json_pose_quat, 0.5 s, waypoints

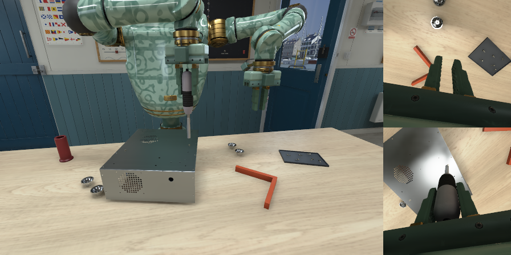R 458 43 283, 0 0 -100, 49 87 0, 31. L 399 302 208, 0 0 -100, -8 100 0, 18. Base. Camera 978 -21 364, -93 13 -35, 15 99 -1
{"right": {"position": [0.458, 0.043, 0.283], "rotation": [0.002, 0.253, 0.968, 0.001], "gripper": 0.031}, "left": {"position": [0.399, 0.302, 0.208], "rotation": [0.001, -0.040, 0.999, 0.001], "gripper": 0.018}, "base": [0.000, 0.000, 0.000]}

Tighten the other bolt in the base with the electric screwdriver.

{"right": {"position": [0.459, 0.044, 0.281], "rotation": [0.003, 0.265, 0.964, -0.005], "gripper": 0.000}, "left": {"rotation": [0.000, -0.039, 0.999, 0.003]}}
